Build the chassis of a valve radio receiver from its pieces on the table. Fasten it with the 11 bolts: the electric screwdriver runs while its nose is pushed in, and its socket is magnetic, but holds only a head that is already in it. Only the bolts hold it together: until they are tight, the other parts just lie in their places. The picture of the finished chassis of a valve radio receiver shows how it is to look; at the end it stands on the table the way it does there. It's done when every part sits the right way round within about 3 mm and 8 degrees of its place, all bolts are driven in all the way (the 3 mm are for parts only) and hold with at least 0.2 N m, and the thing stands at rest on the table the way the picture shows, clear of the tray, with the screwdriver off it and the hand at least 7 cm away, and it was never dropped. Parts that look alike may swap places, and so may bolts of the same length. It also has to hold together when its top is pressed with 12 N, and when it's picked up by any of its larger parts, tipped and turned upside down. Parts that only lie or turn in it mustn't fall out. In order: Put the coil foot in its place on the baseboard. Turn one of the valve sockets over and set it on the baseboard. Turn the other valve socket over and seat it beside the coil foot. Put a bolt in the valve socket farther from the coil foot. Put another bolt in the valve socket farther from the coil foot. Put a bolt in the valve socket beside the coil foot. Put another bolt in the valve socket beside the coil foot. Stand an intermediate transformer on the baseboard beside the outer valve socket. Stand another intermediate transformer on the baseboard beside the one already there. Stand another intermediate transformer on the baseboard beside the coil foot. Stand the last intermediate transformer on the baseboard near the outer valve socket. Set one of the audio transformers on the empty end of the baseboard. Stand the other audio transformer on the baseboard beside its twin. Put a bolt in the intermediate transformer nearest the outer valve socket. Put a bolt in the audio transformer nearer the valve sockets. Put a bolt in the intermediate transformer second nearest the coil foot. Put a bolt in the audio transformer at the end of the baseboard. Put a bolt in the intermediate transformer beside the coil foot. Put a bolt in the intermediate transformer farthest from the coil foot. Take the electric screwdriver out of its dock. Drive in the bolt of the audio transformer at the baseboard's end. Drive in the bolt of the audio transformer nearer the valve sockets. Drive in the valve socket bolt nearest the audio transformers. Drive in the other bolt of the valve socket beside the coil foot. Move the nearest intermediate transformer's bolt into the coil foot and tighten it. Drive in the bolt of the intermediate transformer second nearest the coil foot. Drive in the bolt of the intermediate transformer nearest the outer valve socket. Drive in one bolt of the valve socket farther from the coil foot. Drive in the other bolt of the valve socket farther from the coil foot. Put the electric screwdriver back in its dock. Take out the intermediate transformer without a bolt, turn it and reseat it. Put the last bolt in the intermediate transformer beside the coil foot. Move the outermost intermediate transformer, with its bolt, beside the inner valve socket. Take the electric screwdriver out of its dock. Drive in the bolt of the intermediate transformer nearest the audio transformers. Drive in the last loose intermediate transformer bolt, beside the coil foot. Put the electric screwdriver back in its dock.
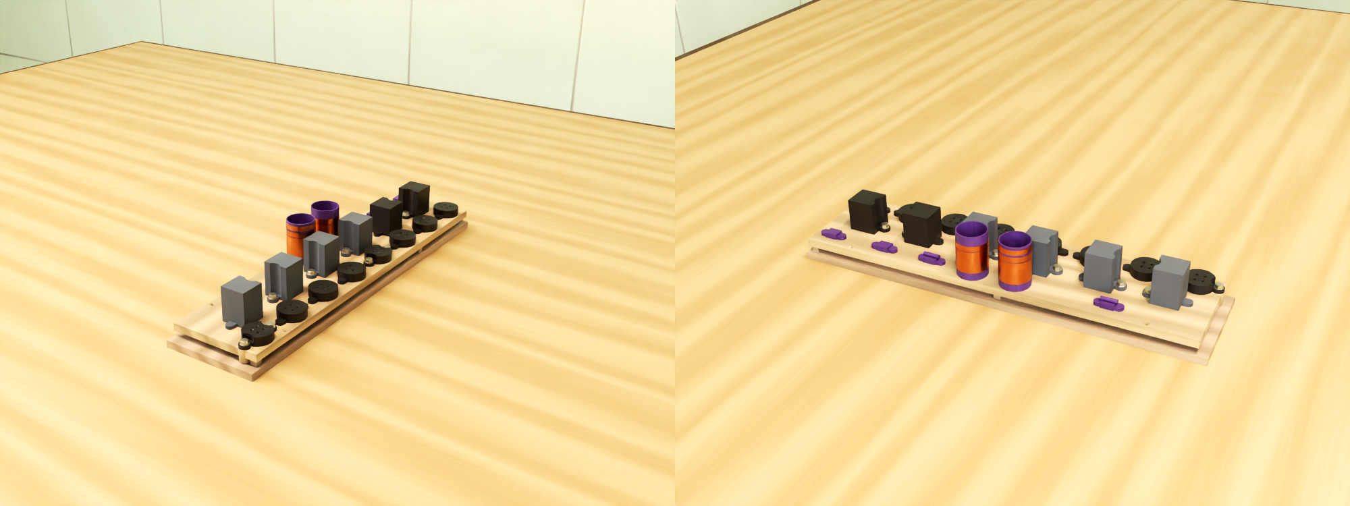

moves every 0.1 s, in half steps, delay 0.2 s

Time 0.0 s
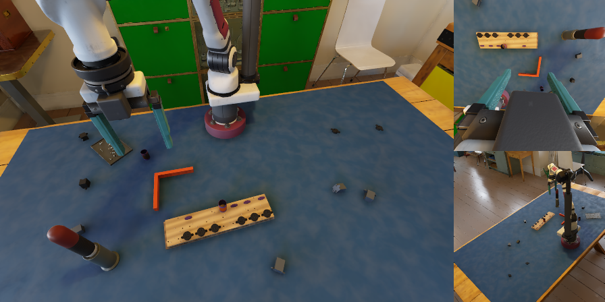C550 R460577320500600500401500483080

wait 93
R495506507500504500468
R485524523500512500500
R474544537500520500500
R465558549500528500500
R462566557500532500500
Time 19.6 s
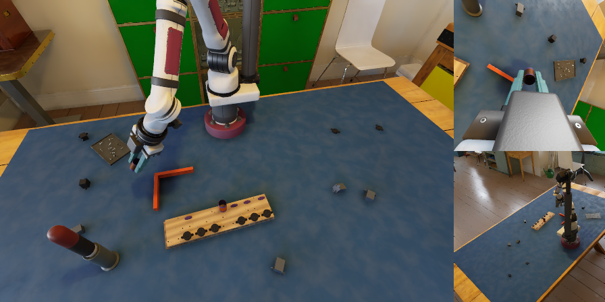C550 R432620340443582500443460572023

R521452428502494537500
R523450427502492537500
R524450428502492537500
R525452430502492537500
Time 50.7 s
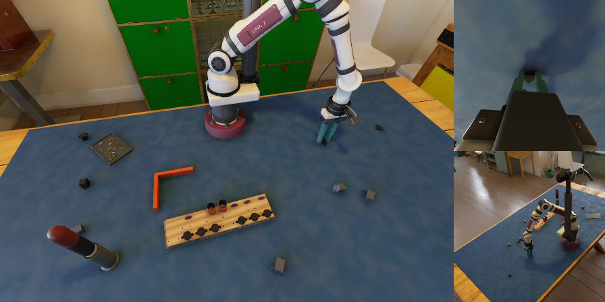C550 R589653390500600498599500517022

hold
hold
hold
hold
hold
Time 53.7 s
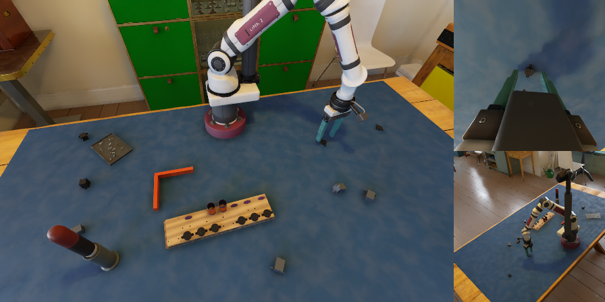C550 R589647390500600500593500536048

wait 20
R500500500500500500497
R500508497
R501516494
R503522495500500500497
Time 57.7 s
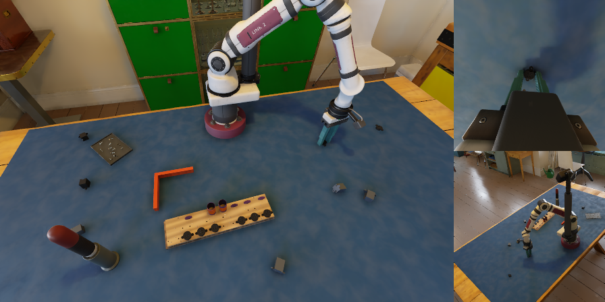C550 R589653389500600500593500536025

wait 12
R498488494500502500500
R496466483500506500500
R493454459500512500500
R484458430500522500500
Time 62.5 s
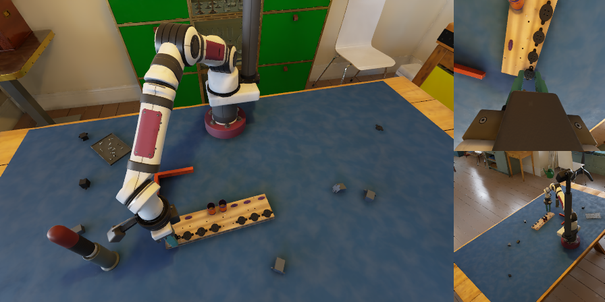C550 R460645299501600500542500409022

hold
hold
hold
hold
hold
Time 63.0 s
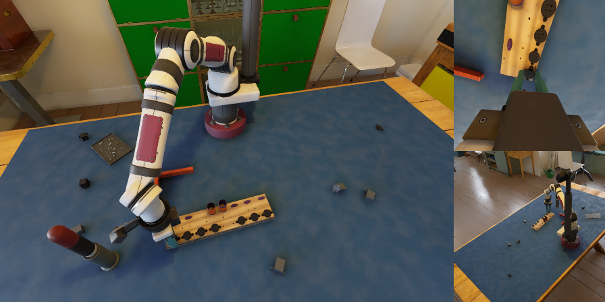C550 R460648299500600500541501409022

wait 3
R500496500
R500492500
R499494498500500497500
R499502498502500493500
R500508500503500495500
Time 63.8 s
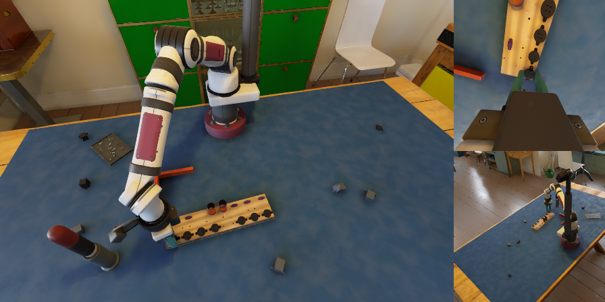C550 R460647299500600500541500409022

R500508500
R501506502
R500506500
hold
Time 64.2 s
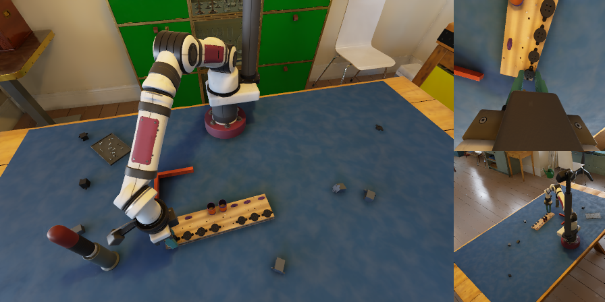C550 R460648299503600502541501409022

hold
hold
hold
hold
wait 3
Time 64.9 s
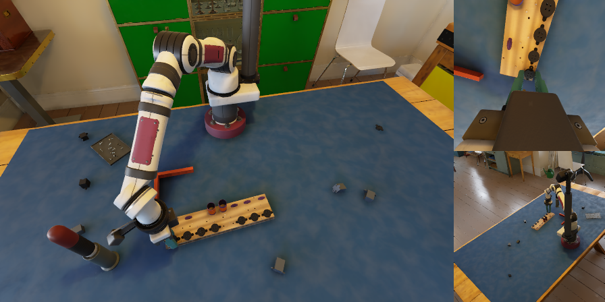C550 R460648299503600502541500409022

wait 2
R501502502
R501490502500502500500
R501478502500506500500
R500482500500516500500
R499494498500526500500
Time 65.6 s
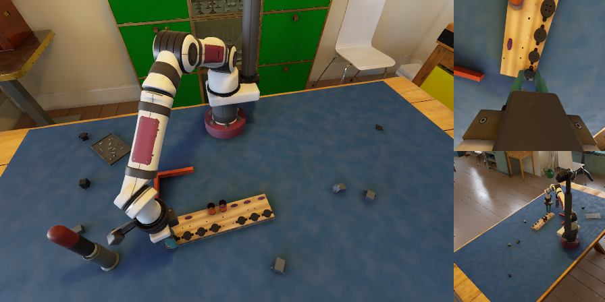C550 R460646299503600502540500408022

R500498500500534500500
R500498500500536500500
R500498500500536500500
R500500500502536499500
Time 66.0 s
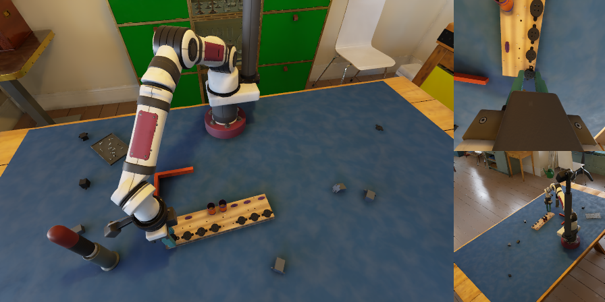C550 R460645299503600501524500403022

R500500500502538499500
R499500498500538500500
R499498498500536500500
R500498500500536500500
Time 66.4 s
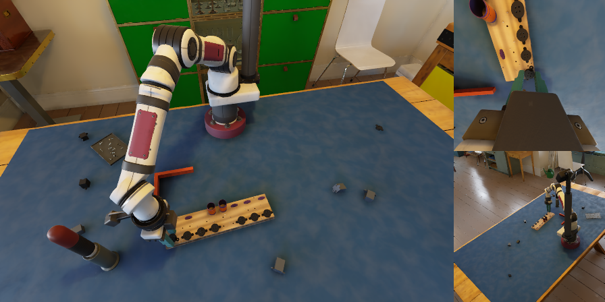C550 R460645299504600501496501400022

R500500500500536500500
R500500500500536500500
R500500500500536500500
R500500500501536502500
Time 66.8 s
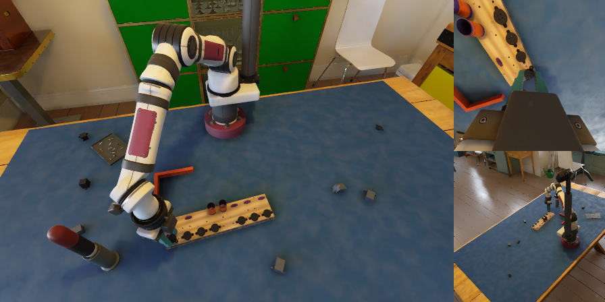C550 R460644299504600499469501405022

R500500500501536502500
R500498500500536500500
R502498499500536500500
R500498500500538500500
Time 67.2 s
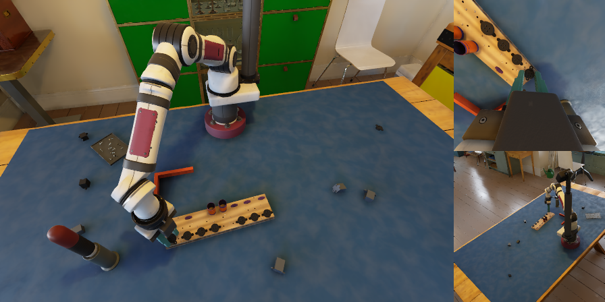C550 R460644299503600499442501419022

R500498500500538500500
R500498500500536500500
R500500500500536500500
R500500500500536500500
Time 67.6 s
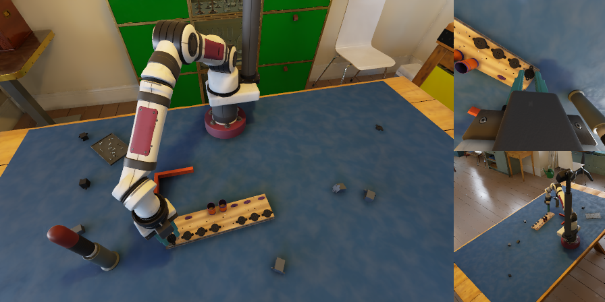C550 R461644298502600498421501439022

R500500500500536500500
R501500502500536500500
R501500502500536500500
R500500500500536500500
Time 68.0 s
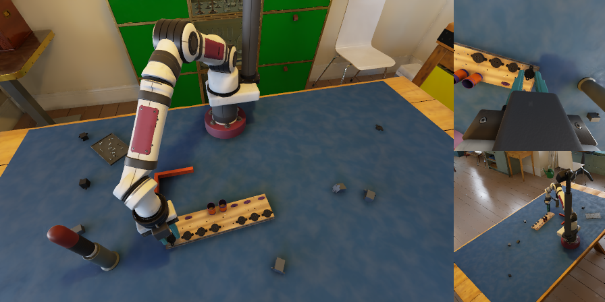C550 R460644298502600497407501462022

R500500500500536500500
R500500500500536500500
R500500500500536500500
R500498500500538500500
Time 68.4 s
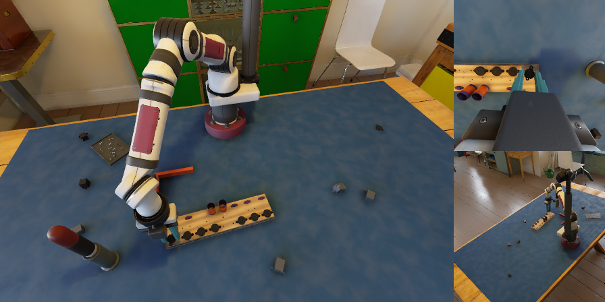C550 R461644298501600497401500485022

R500498500500538500500
R500498500502536499500
R500500500502536499500
R500500500500536500500
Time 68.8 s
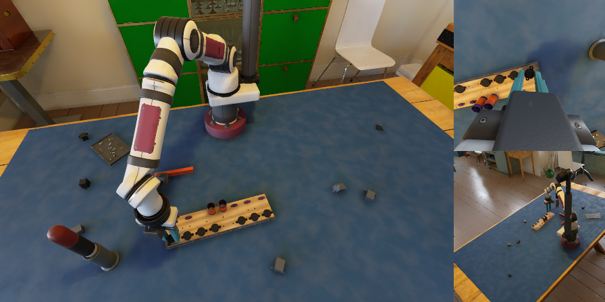C550 R460644298500600497401500517022

R500500500500536500500
R500500500500536500500
R500500500500536500500
R500500500500536500500
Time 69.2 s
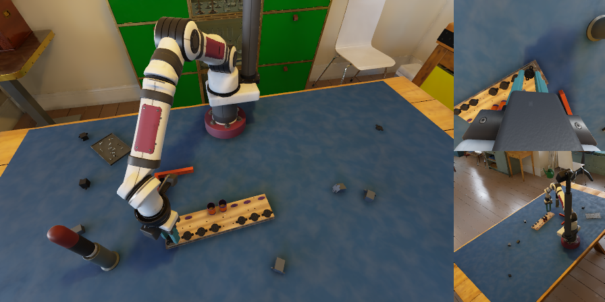C550 R460644298499600497408501540022

R500500500500536500500
R501500502500536500500
R501500502500538500500
R500498500500538500500
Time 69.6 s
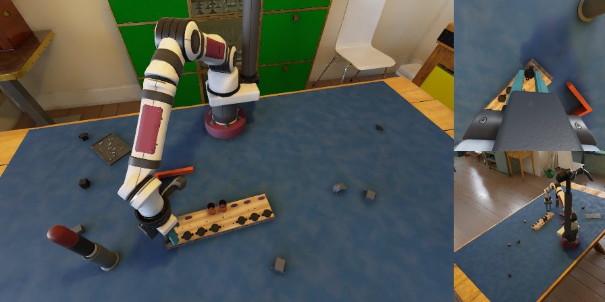C550 R460644298499600497423501563022

R500498500500536500500
R500500500500534500500
R500502500500530500500
R501504502500524500500
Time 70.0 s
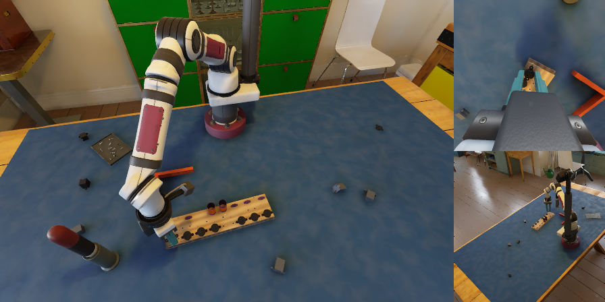C550 R460644298498600498443500582022

R501514502
R500520500
R500514500500500500500
hold
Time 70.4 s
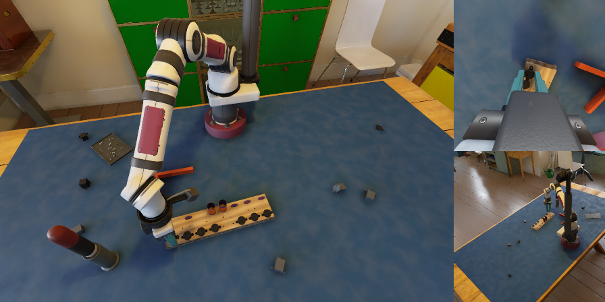C550 R460646298497600499458500591022

hold
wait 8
R498502501
R498504501
R499504498
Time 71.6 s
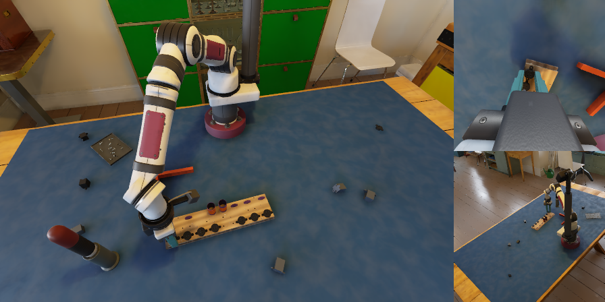C550 R460647298497600498458500591022

R499504498
R500504500
R498504501
R500506500
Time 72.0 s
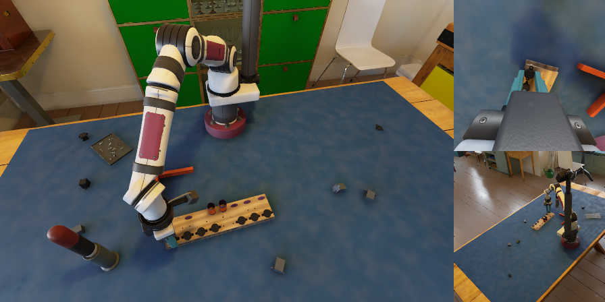C550 R460648298497600498458500591022

R500506500
hold
hold
hold
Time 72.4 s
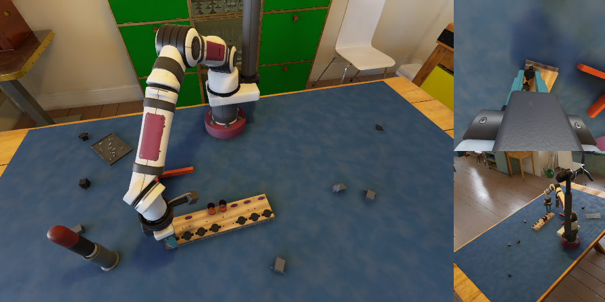C550 R460648298497600498458500591022

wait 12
R501502502
R501498502
hold
hold
R500502500
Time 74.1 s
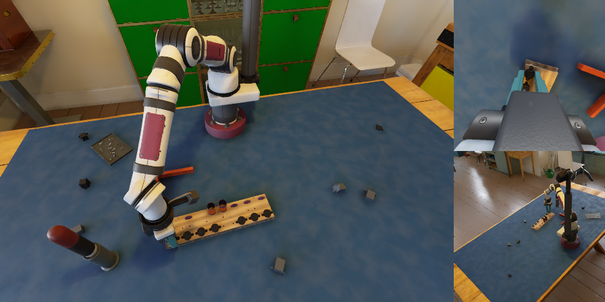C550 R460648298497600498458500591022

R501504502
R501504502
R502506499
hold
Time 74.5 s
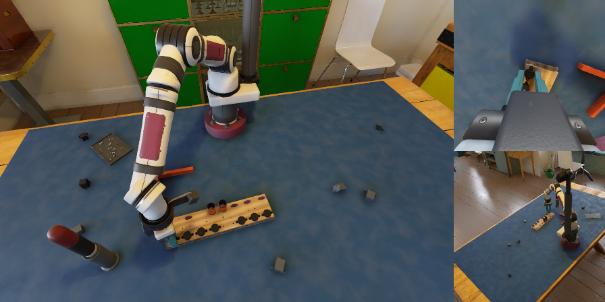C550 R460648299497600498458500591022

hold
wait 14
R502500499
R503496500
R500496500
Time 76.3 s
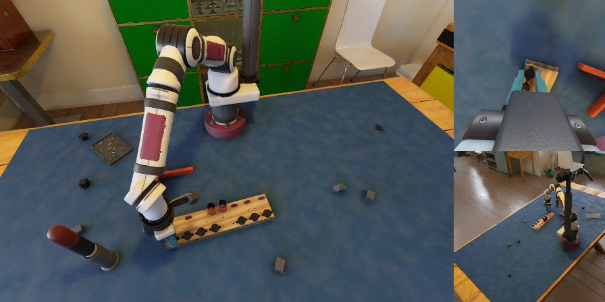C550 R460648299497600499458500591022

hold
R497502500
R498504501
R500506500
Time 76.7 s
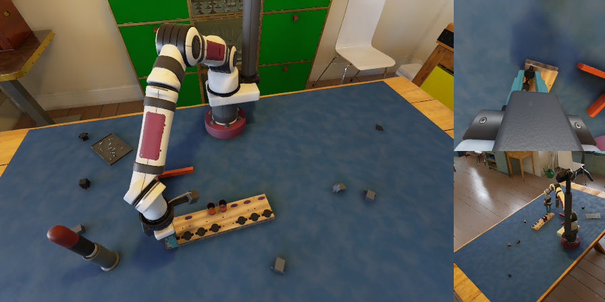C550 R460648299497600499458500591022

R499506498
hold
hold
hold
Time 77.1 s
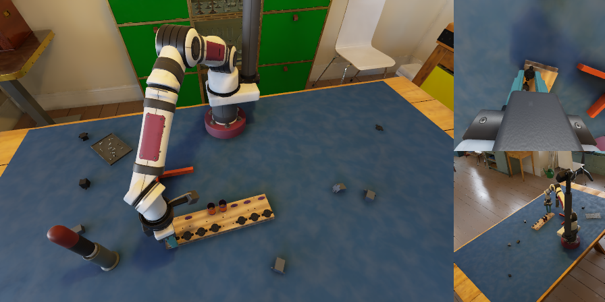C550 R460648299497600499458500591022

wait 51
R502500499
R502494499
R500488500
R500486500
R500488500500492500500
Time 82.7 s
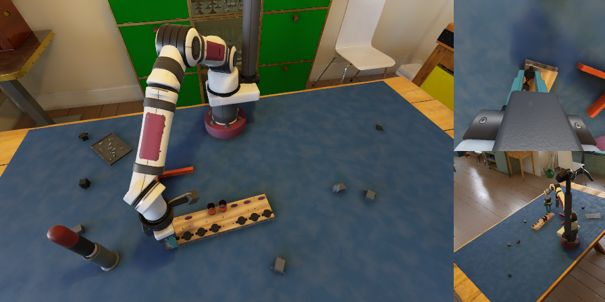C550 R460648298497600499458500591022

R500492500500476500500
R500498500501456502500
R500500500503436500500
R500500500503422500500
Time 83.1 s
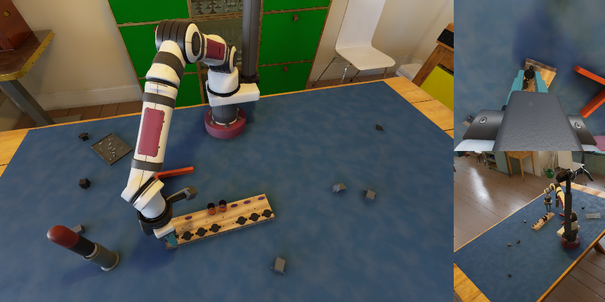C550 R460645299498600498447500585022

R498500501501410502500
R500500500503400503500
R500500500504394502500
R500500500504394502500
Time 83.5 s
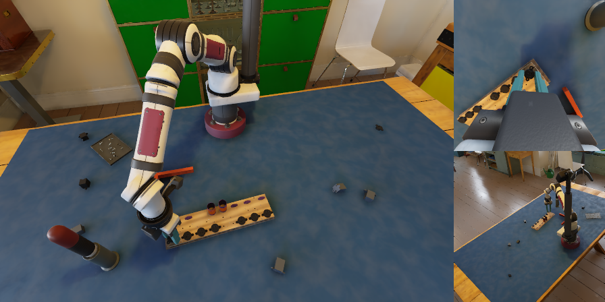C550 R460646299498600498408498539022

R500500500503394500500
R501500502501392502500
R500500503501392502500
R500498500503394503500
